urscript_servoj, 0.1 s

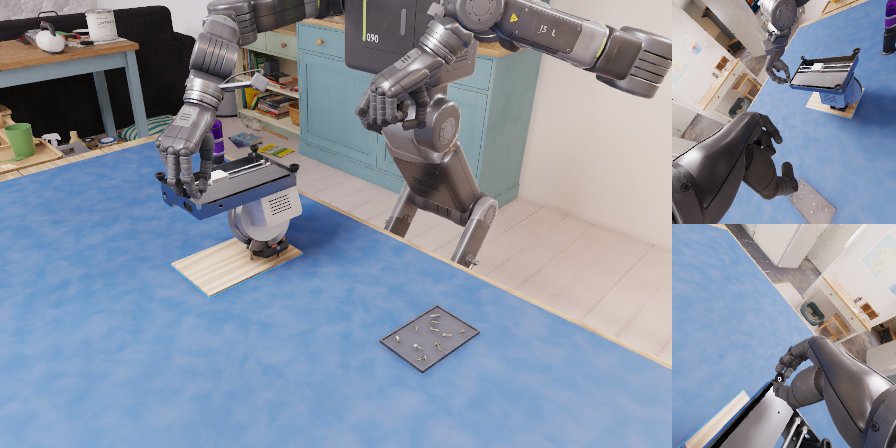R joints 84 1 -87 54 61 -57 40, 635 72 222, 0 1 -100, 94 34 1, 13, tips 15 33 124, 23 61 125, 6 61 125, -10 42 57, -22 41 52. L joints 53 77 -37 120 88 -71 4, 404 303 321, 0 0 -100, -82 57 0, 18, tips 17 -24 106, 17 -70 107, 6 -44 74, -10 -40 66, -21 -39 59. Torso joints 343. Base. Camera 1058 834 621, -62 -62 -49, -71 70 0
servoj([1.4688, 0.0203, -1.5198, 0.9382, 1.0595, -1.0000, 0.6896]) # right
rq_move(221) # right
set_thumb([0.015, 0.033, 0.124]) # right
set_index([0.023, 0.061, 0.125]) # right
set_middle([0.006, 0.061, 0.125]) # right
set_ring([-0.010, 0.042, 0.057]) # right
set_little([-0.022, 0.041, 0.052]) # right
servoj([0.9239, 1.3465, -0.6432, 2.0956, 1.5435, -1.2364, 0.0749]) # left
rq_move(206) # left
set_thumb([0.017, -0.024, 0.106]) # left
set_index([0.017, -0.070, 0.107]) # left
set_middle([0.006, -0.044, 0.074]) # left
set_ring([-0.010, -0.040, 0.066]) # left
set_little([-0.021, -0.039, 0.059]) # left
set_torso([0.343])
set_base([0.000, 0.000, 0.0000])

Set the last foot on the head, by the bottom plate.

servoj([1.4549, 0.0216, -1.5223, 0.9352, 1.0468, -0.9819, 0.6938]) # right
rq_move(255) # right
set_thumb([0.016, 0.040, 0.123]) # right
set_index([0.023, 0.058, 0.124]) # right
set_middle([0.006, 0.056, 0.123]) # right
set_ring([-0.011, 0.043, 0.056]) # right
set_little([-0.021, 0.040, 0.052]) # right
set_thumb([0.017, -0.023, 0.106]) # left
set_base([0.000, 0.000, -0.0001])
